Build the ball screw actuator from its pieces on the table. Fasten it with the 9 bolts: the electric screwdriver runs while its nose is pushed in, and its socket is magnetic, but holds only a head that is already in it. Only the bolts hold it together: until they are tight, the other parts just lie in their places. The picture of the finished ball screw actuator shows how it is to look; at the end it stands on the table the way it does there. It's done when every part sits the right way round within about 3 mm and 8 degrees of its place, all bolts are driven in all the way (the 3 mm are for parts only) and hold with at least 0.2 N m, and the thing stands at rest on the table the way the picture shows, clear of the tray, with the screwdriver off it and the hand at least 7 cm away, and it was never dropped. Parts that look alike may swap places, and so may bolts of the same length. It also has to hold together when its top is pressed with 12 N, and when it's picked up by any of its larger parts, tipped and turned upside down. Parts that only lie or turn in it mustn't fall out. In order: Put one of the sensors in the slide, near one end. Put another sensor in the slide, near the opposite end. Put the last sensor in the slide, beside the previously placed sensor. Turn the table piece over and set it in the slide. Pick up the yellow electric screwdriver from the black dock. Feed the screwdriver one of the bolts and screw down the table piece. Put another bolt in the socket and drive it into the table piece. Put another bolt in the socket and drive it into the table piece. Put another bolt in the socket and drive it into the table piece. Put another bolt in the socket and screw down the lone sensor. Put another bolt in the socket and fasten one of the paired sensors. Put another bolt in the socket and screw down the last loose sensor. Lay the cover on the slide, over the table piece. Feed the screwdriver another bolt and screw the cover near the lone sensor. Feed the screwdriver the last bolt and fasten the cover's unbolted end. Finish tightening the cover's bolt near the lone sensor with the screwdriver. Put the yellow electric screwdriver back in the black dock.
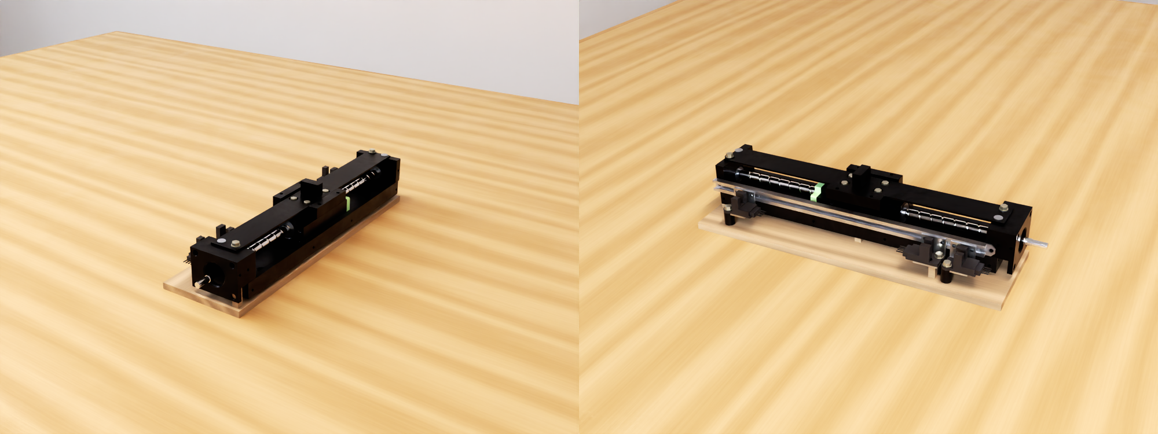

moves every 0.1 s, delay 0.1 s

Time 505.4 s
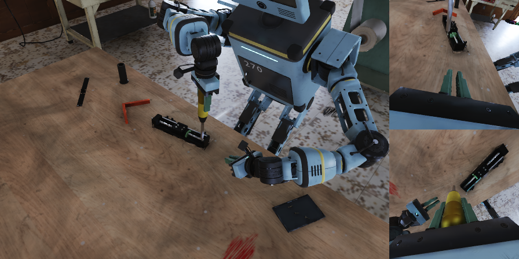C543 R505651448500600500458500591035e475603519 L532699427457559569585501553011e630659406

R472501538 L538506473480533493500
R474501538500499500500 L537506472479533496500
R475502538 L534506472478534499500e497483496
R475502539501499500500 L533506472478534501500
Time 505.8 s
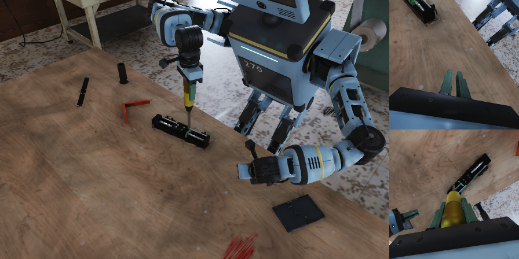C543 R492652465500600499457501590035e463604536 L548701416496581559600501506011e625652404

R474503539 L533505471479533503500
R474503538 L533505471480532506500
R473503539500499500500 L532505472481532509500
R475504536e491507541 L530504473483533511503
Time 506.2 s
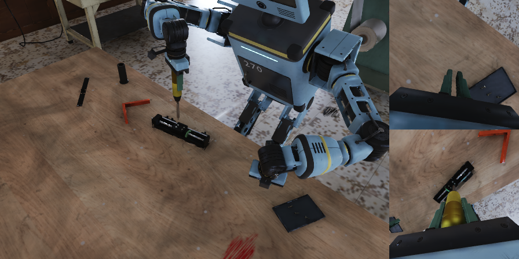C543 R481654482500600500456500590035e455607554 L562704403513595528590500457011e631647403

R481510527 L528502474484533513500
R489515517 L525503475486531515500
R496518508 L522506479490528515496
R499517502 L516509484493522512500
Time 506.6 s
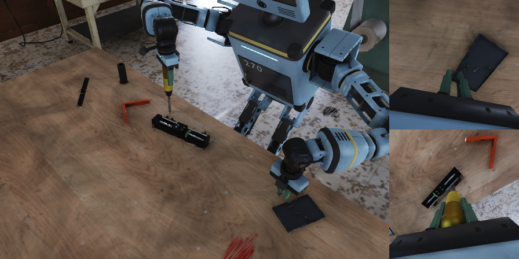C543 R472659494500600499456501590035e452611569 L575705392500600500559500419014e651643407

R500515501 L508513492496512506500
R500512501 L502514498
R499506500
hold
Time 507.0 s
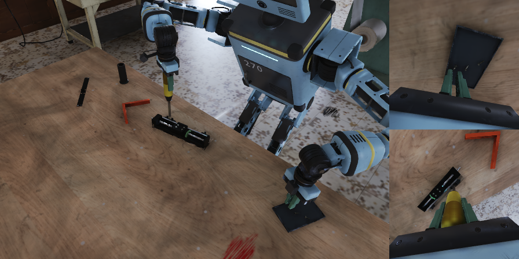C543 R472666495500600500456500590035e451614570 L579710388488599494540500408010e659643410

hold
hold
hold
hold
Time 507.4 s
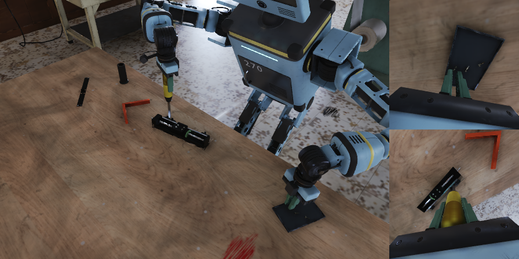C543 R472667495500600500456500590035e451615569 L579711388488599494540500409010e659643410

hold
hold
hold
hold
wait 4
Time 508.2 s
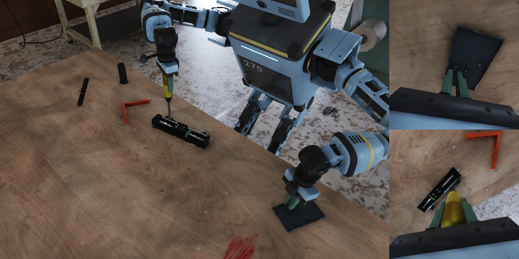C543 R472667495500600500456500590035e451615569 L579711388488599495541500409010e659643410

hold
hold
hold
hold
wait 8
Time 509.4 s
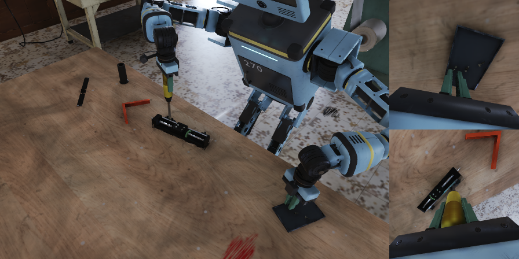C543 R472667495500600500456500590035e451615569 L579711388488599495541500409010e659643410

hold
hold
hold
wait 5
R500500500
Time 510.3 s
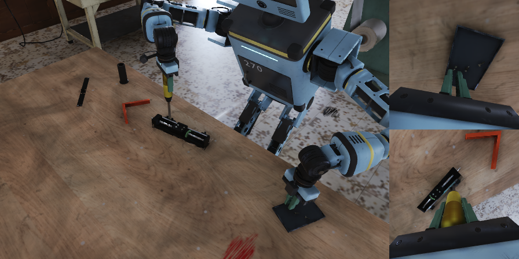C543 R472667495500600500456500590035e451615569 L579711388488599495541500409010e659643410

R499502500
R499503500
R499503499
R499503499
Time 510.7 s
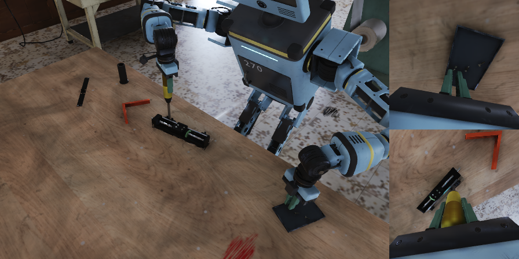C543 R471668495500600500456500590035e451615569 L579711388488599495541500409010e659643410

R500502500
R500501500
R500500499
hold
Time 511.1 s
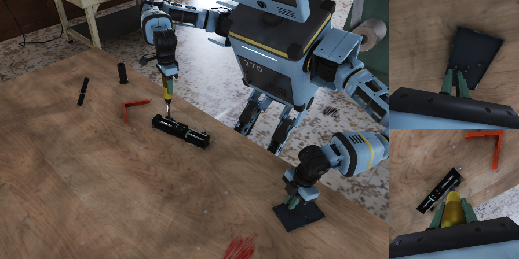C543 R471669495500600500456500590035e451616569 L579711388488599494541500409010e659643410

R501500499 L500501500
R501500500
R501500501
R500500502
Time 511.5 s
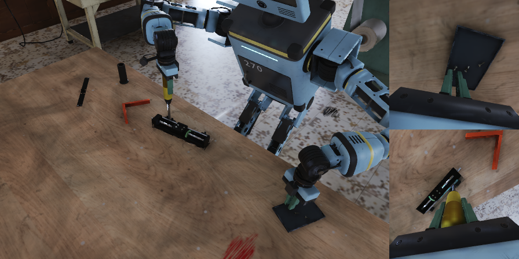C543 R471669495500600500456500590035e451616569 L579711388488599495541500409010e659643410

R499500501
R499500499
R500500498
R501501499
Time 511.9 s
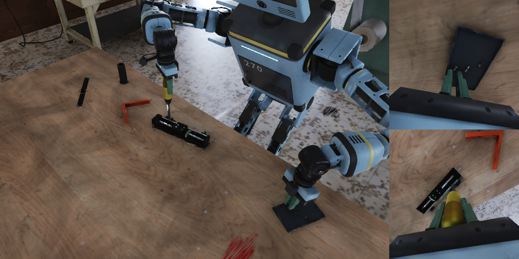C543 R471669495500600500456500590035e451616569 L579711388488599495541500409010e659643410

R501501500
R501501502
R500501502
R498501501
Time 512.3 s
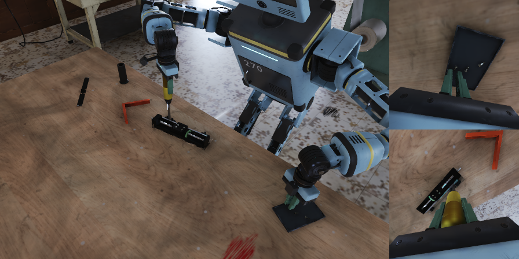C543 R472669495500600499456500590035e451616569 L579711388488599495541500409010e659643410

R497501500
R499501500
R501501500
hold
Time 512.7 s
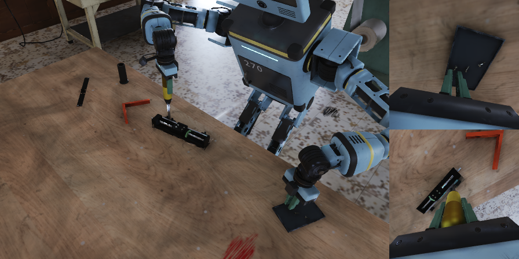C543 R471669495501600499456501590035e451616570 L579711388488599495541500409010e659643410

R500501499
hold
R500502500
R500502502
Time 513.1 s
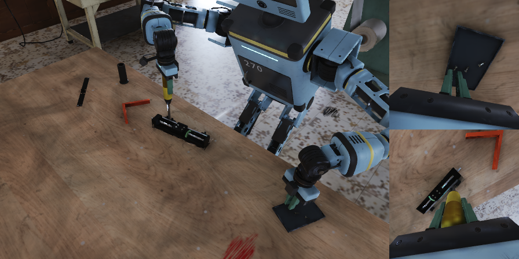C543 R471669495500600500456500590035e451616569 L579711388488599495541500409010e659643410

R500502503
R500502502
R500502500
R500502500
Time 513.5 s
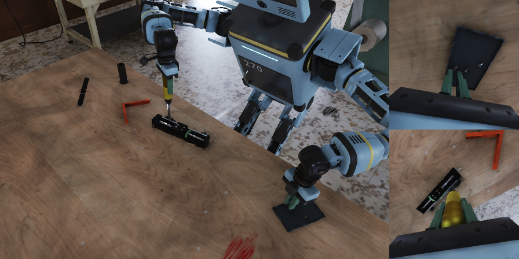C543 R471669495500600499456501590035e451616570 L579711388488599494541500409010e659643410

R500503501
Re501498500
R500499500500500500500 Le500500500
R500498501501500500500e499502499
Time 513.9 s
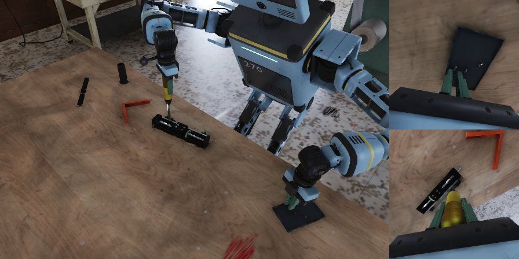C543 R471670495500600498456501590035e451616570 L579711388488599495541500409010e659644410

hold
hold
hold
hold
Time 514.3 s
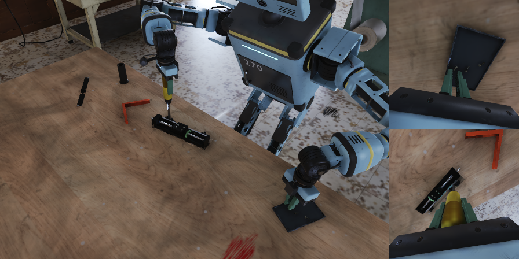C543 R471670495500600500456500590035e451617570 L579711388488599495541500409010e659642410

hold
hold
hold
hold
hold
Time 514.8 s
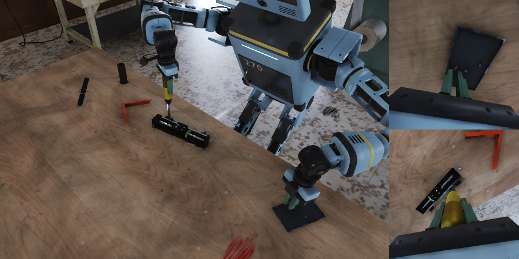C543 R471669495500600500456500590035e451616570 L579711388488599495541500409010e659642410

hold
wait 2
R500497500
hold
hold
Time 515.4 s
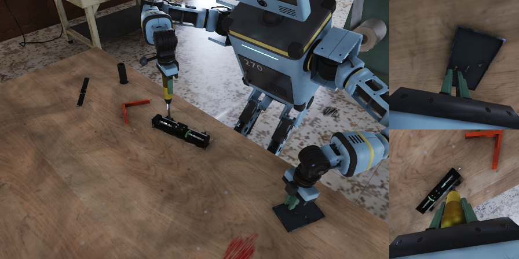C543 R471669495500600500456500590035e451616570 L579711388488599495541500409010e659642410

R500500499
hold
R501500499
R501500498
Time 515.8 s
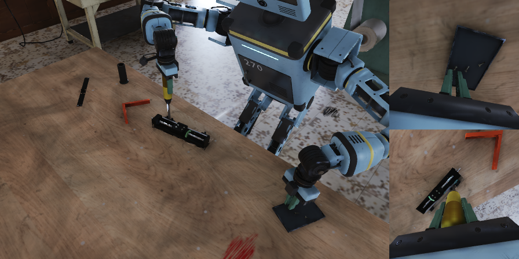C543 R471669495500600500456500590035e451616569 L579711388488599494541500409010e659642410

hold
R500500500
R500501502
hold
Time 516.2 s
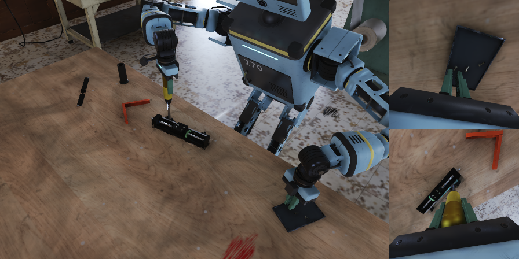C543 R471669495500600500456500590035e451616569 L579711388488599495541500409010e659642410

hold
hold
hold
R500502500
R500503500
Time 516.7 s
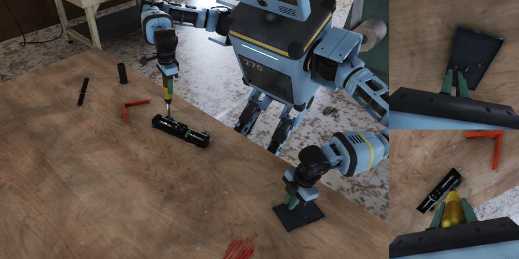C543 R471669495500600499456501590035e451616570 L579711388488599495541500409010e659642410

R500504501
hold
R500499500500500500500
hold
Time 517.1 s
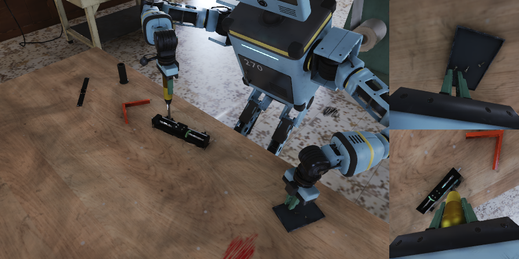C543 R471669495500600499456501590035e451617570 L579711388488599495541500409010e659642410

hold
R500501500500500500500
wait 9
R499500500
R499499500
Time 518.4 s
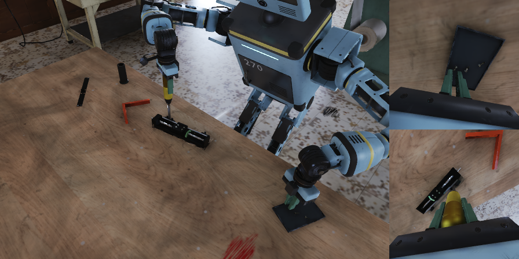C543 R472669495500600499456501590035e451616570 L579711388488599494541500409010e659642410

R500499500501500500500
hold
hold
hold
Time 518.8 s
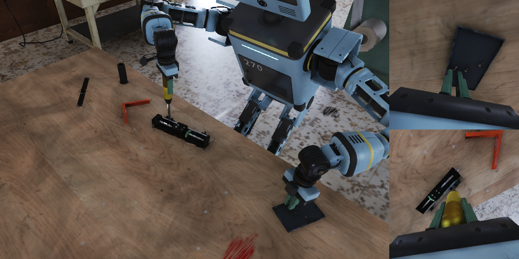C543 R471669495500600500456500590035e451616569 L579711388488599495541500409010e659642410

R500498499
hold
R500499499
hold
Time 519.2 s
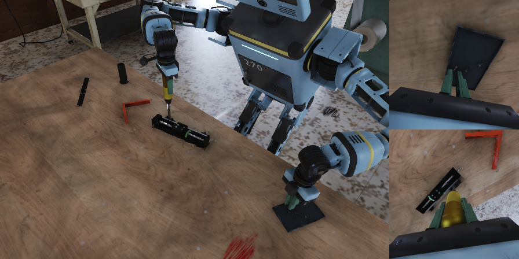C543 R471669495500600500456500590035e451616569 L579711388488599495541500409010e659642410

R500500501
R500500502499500500500
hold
hold
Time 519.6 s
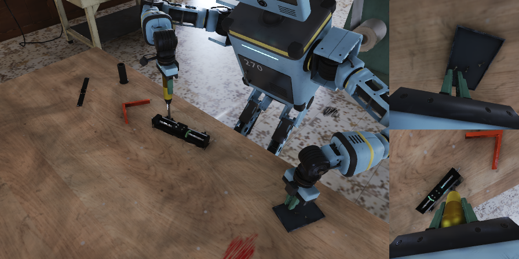C543 R471669495500600500456500590035e451617569 L579711388488599495541500409010e659642410

R500499499
R501500499
R501501500
R500501500
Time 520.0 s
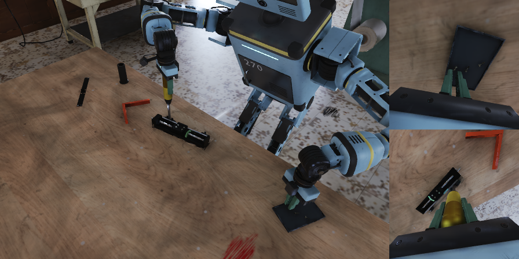C543 R472670495500600500456500590035e451617569 L579711388488599495541500409010e659642410

R500501500
R500501500
R500500501
hold
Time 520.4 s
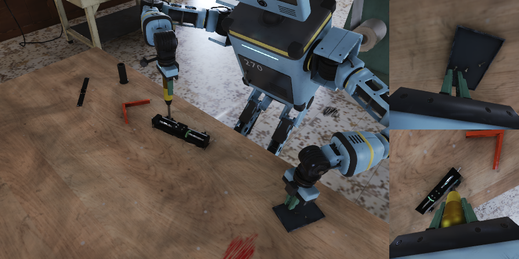C543 R472671495500600500456500590035e450617569 L579711388488599495541500409010e659642410

R500499500
R500499499
R501499498
hold
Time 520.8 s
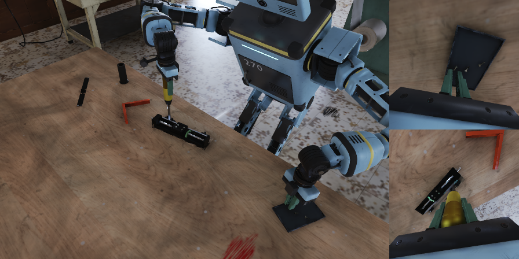C543 R471671495500600500456500590035e450617569 L579711388488599495541500409010e659642410

hold
R500499500
R499499501
R499500502
hold
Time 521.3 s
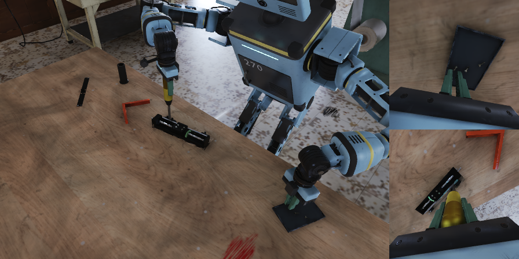C543 R472671495500600500456500590035e450617569 L579711388488599495541500409010e659642410

hold
R500500499
hold
hold
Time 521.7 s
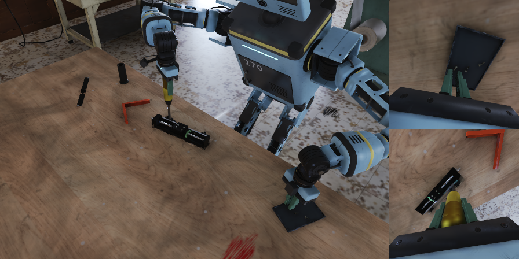C543 R471671495500600500456500590035e450617569 L579711388488599494541500409010e659642410

R500501500
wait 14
L500502500500499500500
R500502500 L500505500500498500500
R500503500 L500507500500497500500
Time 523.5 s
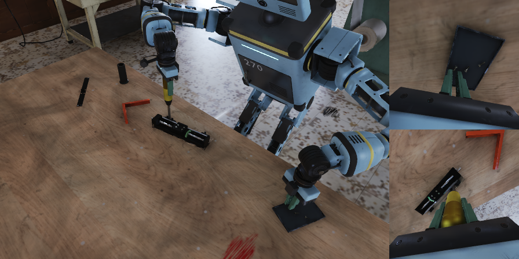C543 R471671495500600500456500590035e450617569 L579711388488599494541500409010e659642410

R500503500 L499506500
L499505500
L499505500
hold
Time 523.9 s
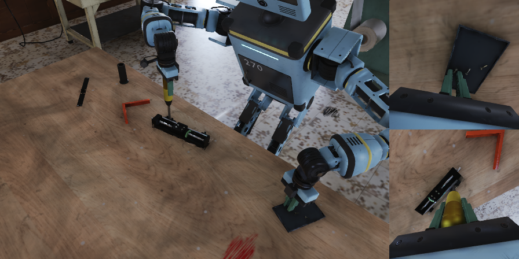C543 R472671495500600500456500590035e450618569 L579714388488599494544500410010e658643410

hold
L500502500500500500490
hold
hold
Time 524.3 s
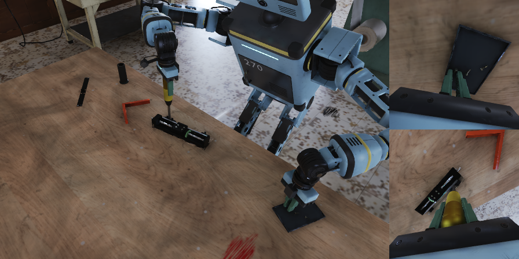C543 R472671495500600500456500590035e450618569 L579714388488599494543500410008e658644410

L500502499
hold
hold
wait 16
R499503500 L499494500500501500500
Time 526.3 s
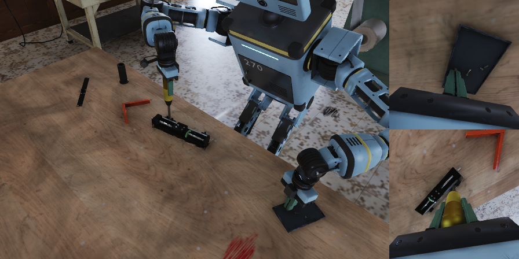C543 R472671495500600500456500590035e450618569 L579714388488599494544500410002e658644410

R500505500 L497485501500504499500
R500505500 L491481507501514497500
L484485514502526494500
R499504500 L481488517502534492500
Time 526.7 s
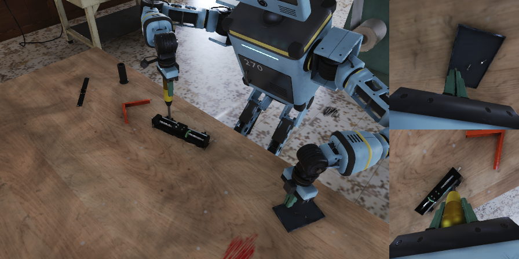C543 R472672495500600500456500590035e450618569 L577709389490599496534500406002e657643410

R499505499 L480489517501536491500
L480490517499536492500e469498491
R500504500 L480491518498536492500
L480490517497536491500
